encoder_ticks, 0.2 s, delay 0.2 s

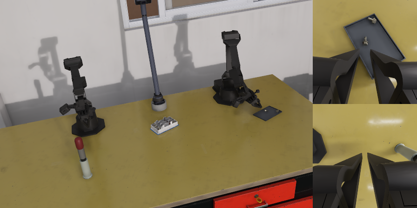R joints 3 -12 110 0 82 91, 353 -454 189, 0 0 -100, 100 4 0, 9. L joints 11 -7 146 -50 54 -54, 301 553 48, 12 61 -78, 98 -18 1, 19. Camera 1875 -343 1095, -86 15 -49, 23 97 -10
2084,1911,3298,2049,2980,3079,9,2172,1970,3705,1475,2662,1434,19

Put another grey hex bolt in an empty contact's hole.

2084,1911,3298,2049,2980,3079,9,2153,1987,3708,1457,2641,1444,19
